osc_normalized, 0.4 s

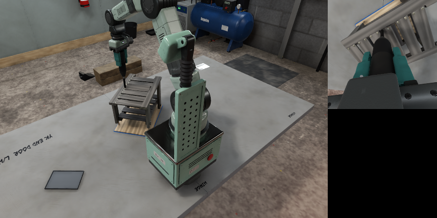R 489 -10 1124, -2 2 -100, 34 -94 -2, 37. Camera -491 473 1644, 63 -48 -61, -62 -79 -2

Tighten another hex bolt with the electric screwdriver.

[-0.009, 0.001, 0.006, 0.000, 0.000, 0.000, 0.42]
